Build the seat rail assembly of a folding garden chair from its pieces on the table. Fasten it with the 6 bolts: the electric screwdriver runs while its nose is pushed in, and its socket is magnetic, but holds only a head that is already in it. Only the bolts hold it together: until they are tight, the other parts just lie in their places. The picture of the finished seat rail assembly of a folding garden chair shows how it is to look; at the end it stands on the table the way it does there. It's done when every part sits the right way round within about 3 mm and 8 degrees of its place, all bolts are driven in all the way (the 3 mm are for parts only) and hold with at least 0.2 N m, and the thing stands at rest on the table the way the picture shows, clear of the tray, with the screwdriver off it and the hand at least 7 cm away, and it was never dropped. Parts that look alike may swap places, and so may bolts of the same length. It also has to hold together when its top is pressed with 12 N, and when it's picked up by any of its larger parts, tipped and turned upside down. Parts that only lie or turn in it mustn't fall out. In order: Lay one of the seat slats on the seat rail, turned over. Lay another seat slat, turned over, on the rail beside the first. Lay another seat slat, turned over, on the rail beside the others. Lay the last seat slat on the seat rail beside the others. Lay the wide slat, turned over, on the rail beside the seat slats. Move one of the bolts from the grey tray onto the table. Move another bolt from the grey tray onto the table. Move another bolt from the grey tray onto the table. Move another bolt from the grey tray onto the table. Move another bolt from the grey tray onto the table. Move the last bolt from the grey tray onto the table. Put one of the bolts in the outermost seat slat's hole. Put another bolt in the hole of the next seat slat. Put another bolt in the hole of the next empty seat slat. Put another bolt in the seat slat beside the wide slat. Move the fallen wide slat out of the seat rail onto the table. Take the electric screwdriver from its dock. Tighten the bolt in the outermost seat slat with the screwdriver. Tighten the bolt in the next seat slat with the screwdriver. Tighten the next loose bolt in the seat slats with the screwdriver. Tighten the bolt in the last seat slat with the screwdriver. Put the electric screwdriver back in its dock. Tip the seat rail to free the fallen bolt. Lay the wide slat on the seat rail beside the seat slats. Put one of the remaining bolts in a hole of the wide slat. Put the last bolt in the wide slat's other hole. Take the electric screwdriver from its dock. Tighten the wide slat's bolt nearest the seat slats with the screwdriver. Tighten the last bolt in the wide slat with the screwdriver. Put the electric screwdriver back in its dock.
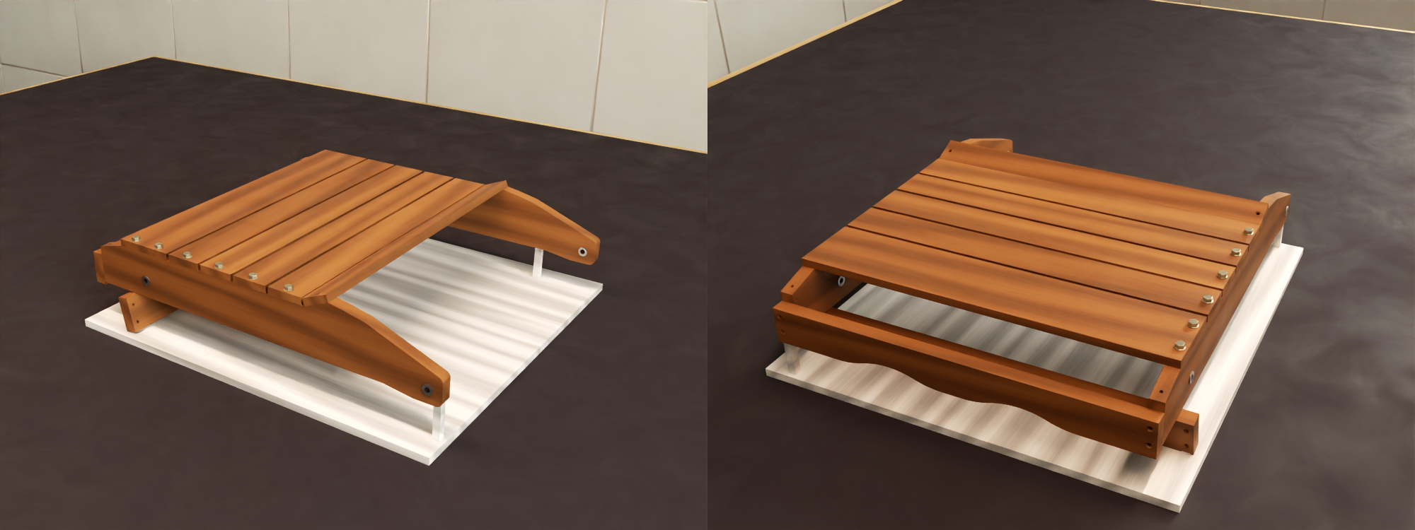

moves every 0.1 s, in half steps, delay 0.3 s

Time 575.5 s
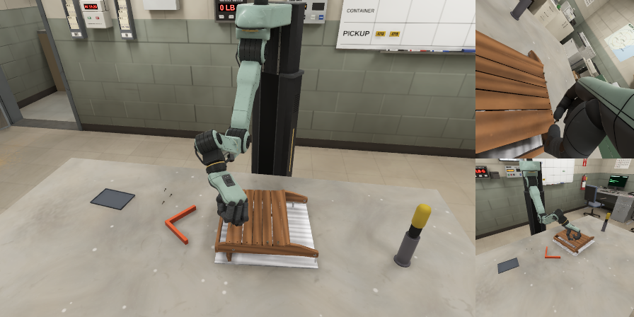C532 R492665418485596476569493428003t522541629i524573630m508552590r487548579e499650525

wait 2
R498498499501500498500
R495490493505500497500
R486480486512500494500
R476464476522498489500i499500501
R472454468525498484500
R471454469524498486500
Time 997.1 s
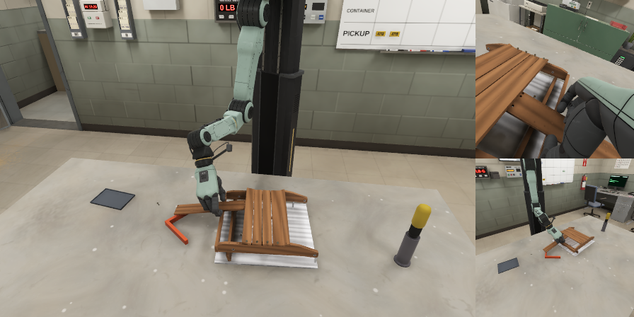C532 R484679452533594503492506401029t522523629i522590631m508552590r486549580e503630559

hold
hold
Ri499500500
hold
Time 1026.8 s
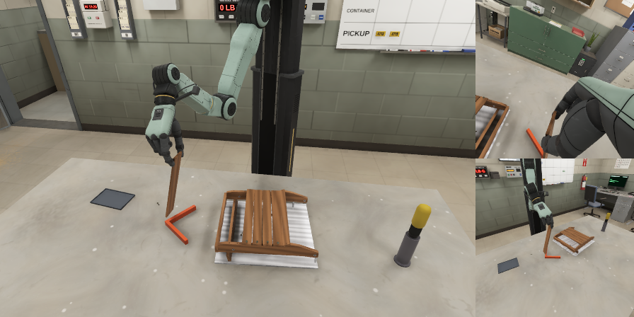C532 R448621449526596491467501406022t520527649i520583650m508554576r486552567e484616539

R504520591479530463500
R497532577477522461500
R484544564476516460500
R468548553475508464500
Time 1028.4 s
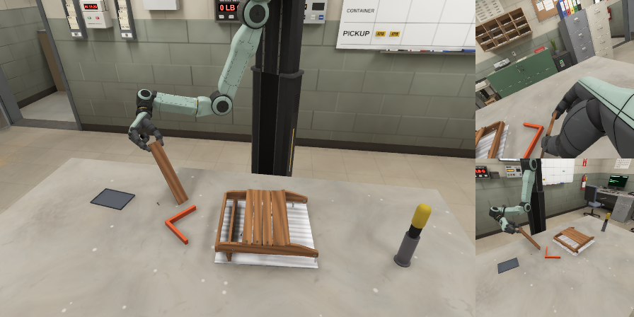C532 R415642503566552446437500422022t520527649i520583650m508554576r486552567e479627577

R454558538510500510500
R458562536508500512500
R462566531508502512500
R468572528510502510500
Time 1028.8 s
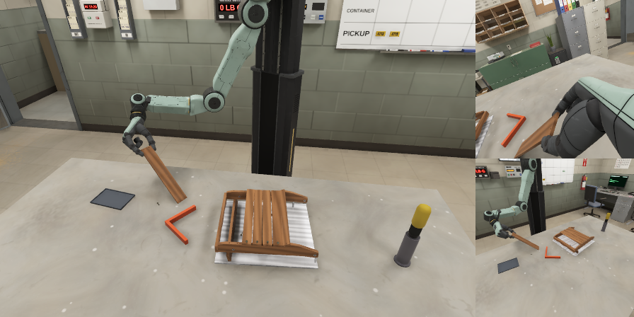C532 R403654512563559450437500422022t520527649i520583650m508554576r486552567e471623579

R470574525510500510500
R477574520507500508500
R480572515505500507500
R486564512
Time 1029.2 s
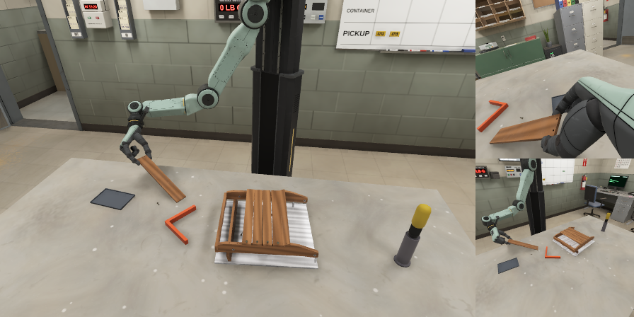C532 R395670520558566453437500422022t520527649i520583650m508554576r486552567e464620581

R489552507
R493538505
R498524503
R500514503
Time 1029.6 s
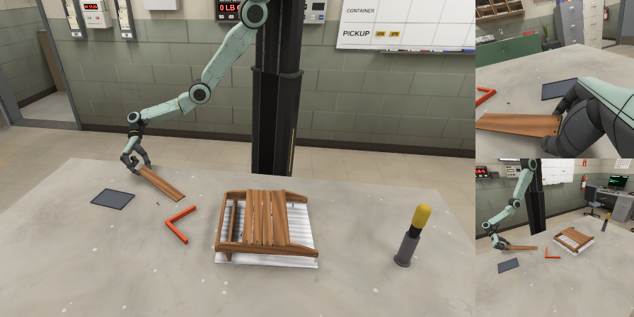C532 R391685523557569455438500422022t520527649i520583650m508554576r486552567e456614581

R500504500
hold
hold
hold
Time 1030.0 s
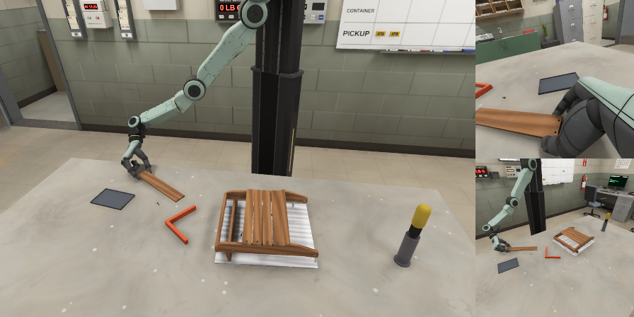C532 R391690523556569455437500422022t520527649i520583650m508554576r486552567e450609581

hold
Rt500505499i500495499
Rt500501500i500499500
Rt500499500i500501500
hold
Rt500499500i500501500
Rt500499500
Rt500495500i500504500
Rt500491500i500509500m500499506r500498505
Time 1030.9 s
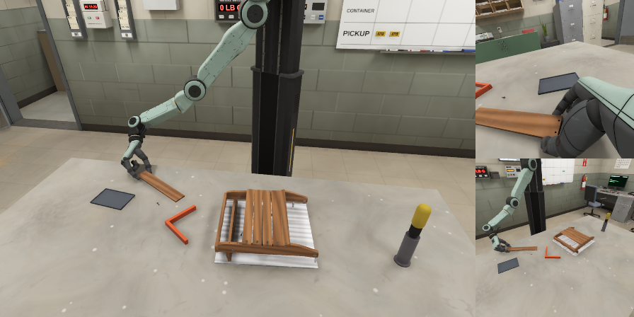C532 R391689523556569455437500422025t520526649i520585650m508554576r486552567e450610581

Rt500488500i500511500m500499507r500499506
Rt500492500i500508500m500500507r500499506
Rt500497500m500500507r500499506
Rm500499506r500499505
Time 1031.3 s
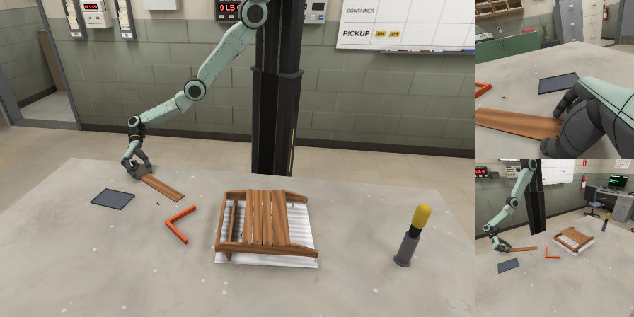C532 R391690523556570455437500422031t520521649i520590650m508553577r486551568e451610581

Rr500498505
Rm499500502
R499494502
R496480505
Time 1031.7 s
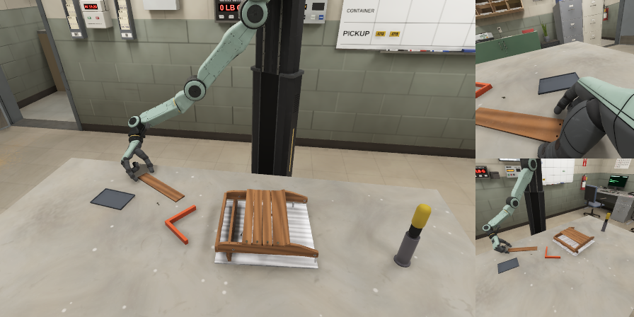C532 R391690523556569455437500422042t520514649i520598650m508552587r486550577e451610581

R498470503503500502500
R502468497505500507500
R508472493508500509500
R511472493508500509500
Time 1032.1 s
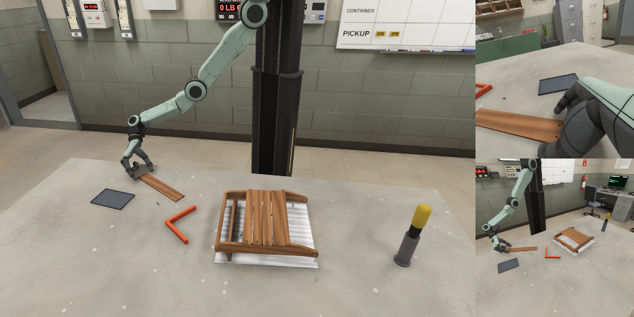C532 R390688524556570455437500422042t520514649i520598650m507552589r486548579e452611581

R512472492508500512500
R517474485513500516500
R522476482516500518500
R527476478517500521500
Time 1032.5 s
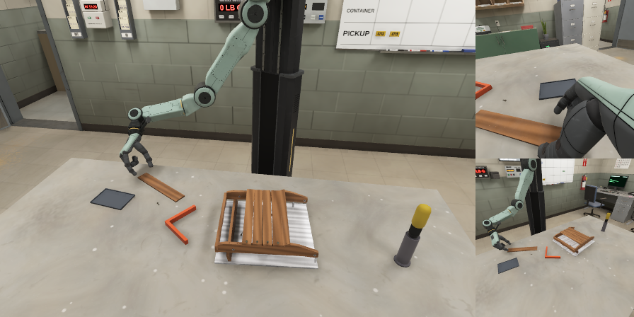C532 R391681523551576459437501422042t520514649i520598650m507552589r486548580e462618581

R528474474520498523500
R523476478518498519500
R517482485512500514500
R509492492507500508500
